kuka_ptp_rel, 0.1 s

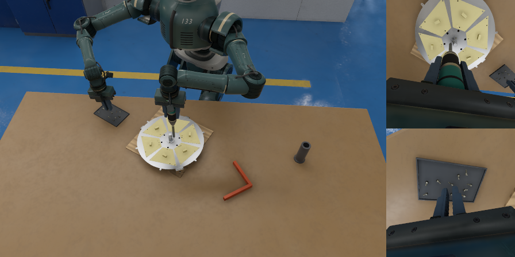R joints 71 41 -82 96 -100 81 -149, 473 -155 46, -1 14 -99, -39 91 13, 9. L joints 93 48 -82 105 -85 100 83, 446 208 210, 0 0 -100, 42 -91 0, 36. Torso joints 336. Base. Camera 1065 728 1173, -50 -34 -80, -56 83 0

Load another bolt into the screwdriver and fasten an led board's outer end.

R: PTP_REL {A1 0.40, A2 -0.55, A3 -1.00, A4 -0.47, A5 -1.33, A6 0.72, A7 -2.76}
R: GRIP(9.4)
L: PTP_REL {A1 0.00, A2 0.01, A3 0.00, A4 0.06, A5 -0.01, A6 0.00, A7 0.05}
L: GRIP(22.4)
